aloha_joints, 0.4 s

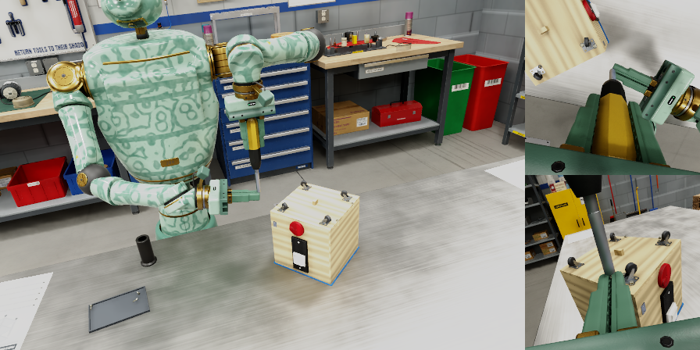R joints 40 0 -57 72 109 -33 -64, 463 211 220, 17 98 -11, 98 -18 0, 1. L joints 107 46 -92 102 139 -116 96, 467 222 372, -1 0 -100, 1 -100 0, 28. Torso joints 383. Base. Camera 1318 51 730, -87 19 -46, 26 96 -9
[1.872, 0.796, -1.612, 1.775, 2.423, -2.028, 1.668, 0.25, 0.693, -0.002, -0.996, 1.261, 1.898, -0.569, -1.123, 0.01, 0.383, 0.000, 0.000, 0.000]

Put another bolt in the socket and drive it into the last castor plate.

[1.875, 0.798, -1.611, 1.778, 2.424, -2.028, 1.667, 0.00, 0.691, -0.003, -0.991, 1.263, 1.907, -0.575, -1.132, 0.00, 0.383, 0.000, 0.000, 0.000]
